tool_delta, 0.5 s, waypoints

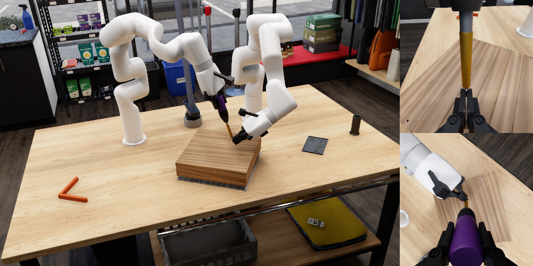R 39 605 1334, 34 94 -1, -55 18 -82, 36. L 115 790 1346, -83 54 -14, -17 0 99, 2. Camera 946, -3 49 87, 100 6 0

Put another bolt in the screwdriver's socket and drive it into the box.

R500500498499500500464 L504500499500500500498
